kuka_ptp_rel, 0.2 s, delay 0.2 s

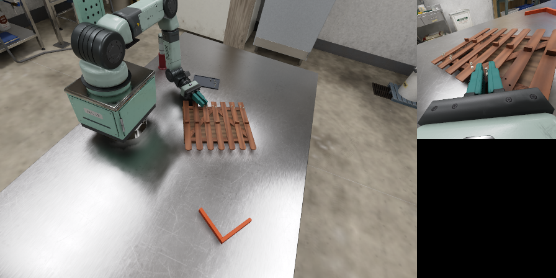R joints -88 80 -9 102 -70 69 0, 268 271 38, 90 -38 -20, -39 -92 -1, 12. Camera 527 -560 773, -16 64 -75, 92 37 12

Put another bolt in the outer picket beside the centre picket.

PTP_REL {A1 0.07, A2 -1.30, A3 -0.08, A4 0.96, A5 0.10, A6 0.08, A7 -0.36}
